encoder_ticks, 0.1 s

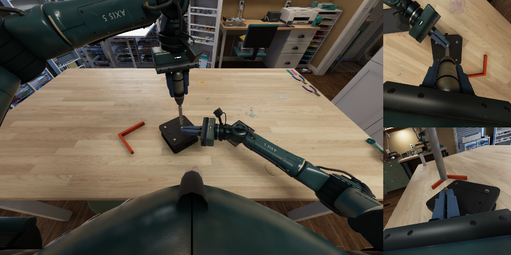R joints 34 32 -55 94 -57 34 -80, 463 30 859, 18 98 -13, 98 -18 0, 3. L joints 103 19 -85 85 -78 100 -92, 469 41 1036, 0 -1 -100, -34 94 0, 33. Torso joints 344. Base. Head 0 48. Camera 108 0 1270, 67 0 -74, 0 -100 0
2432,2417,1421,3116,1394,2436,1143,3,3224,2259,1076,3020,1164,3180,1007,33,344,0,0,2048,2049,2595

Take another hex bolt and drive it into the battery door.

2431,2418,1421,3117,1394,2436,1143,6,3224,2260,1076,3022,1163,3180,1008,0,344,0,0,2048,2050,2595
